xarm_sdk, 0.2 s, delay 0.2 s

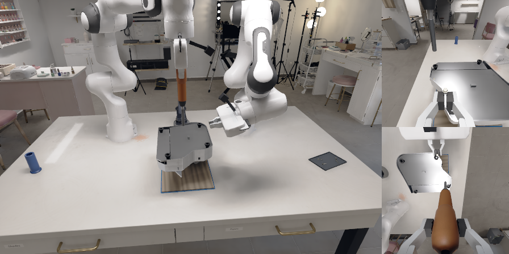R 527 -6 494, 0 1 -100, 100 -2 0, 35. L 500 108 282, 0 -96 -27, -100 0 0, 2. Camera 1289 -27 695, -88 6 -47, 7 100 -2
right.set_servo_cartesian([526.7, -5.6, 494.1, 179.9, -0.4, 89.0])
right.set_gripper_position(368)
left.set_servo_cartesian([500.1, 107.8, 282.1, -179.6, -74.6, -90.5])
left.set_gripper_position(25)

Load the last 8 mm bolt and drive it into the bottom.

right.set_servo_cartesian([514.4, 1.1, 503.6, 179.9, -0.3, 106.1])
right.set_gripper_position(264)
left.set_servo_cartesian([499.5, 65.6, 283.1, -179.6, -74.6, -90.5])
left.set_gripper_position(55)
